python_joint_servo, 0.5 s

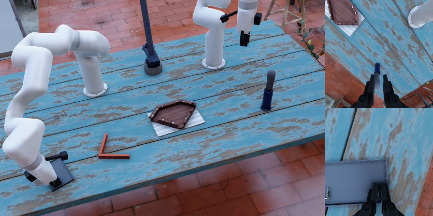R joints -25 47 -2 81 14 64 -140, 615 -556 31, -8 25 -97, 96 29 0, 9. L joints 53 -40 -37 125 -23 89 73, 390 328 338, 1 0 -100, -76 65 0, 17. Camera 1536 -289 1113, -73 15 -67, 27 96 -7
right.servo_j([-0.429, 0.813, -0.034, 1.412, 0.242, 1.110, -2.446])
right.gripper.move(0.009)
left.servo_j([0.933, -0.691, -0.640, 2.180, -0.395, 1.545, 1.280])
left.gripper.move(0.017)

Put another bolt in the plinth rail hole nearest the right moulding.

right.servo_j([-0.429, 0.814, -0.033, 1.410, 0.242, 1.112, -2.447])
right.gripper.move(0.000)
